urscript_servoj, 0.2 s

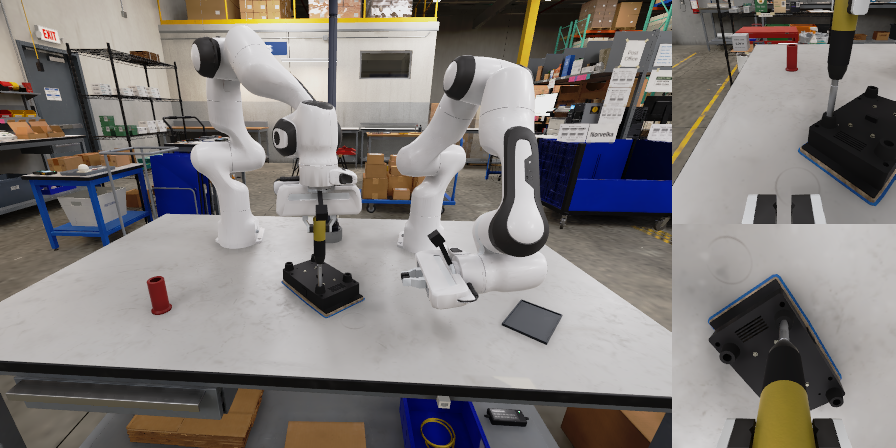R joints 30 8 13 125 -3 47 35, 467 11 224, 1 0 -100, 17 -99 0, 30. L joints -22 32 15 127 76 79 24, 546 219 135, 0 -99 -12, -100 1 0, 8. Camera 1169 94 487, -94 -6 -34, -6 100 1
servoj([0.5168, 0.1479, 0.2269, 2.1843, -0.0489, 0.8121, 0.6025]) # right
rq_move(159) # right
servoj([-0.3773, 0.5503, 0.2671, 2.2178, 1.3261, 1.3843, 0.4105]) # left
rq_move(230) # left

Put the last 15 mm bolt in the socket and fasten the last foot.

servoj([0.5174, 0.1604, 0.2260, 2.1925, -0.0540, 0.7893, 0.6060]) # right
rq_move(253) # right
rq_move(227) # left
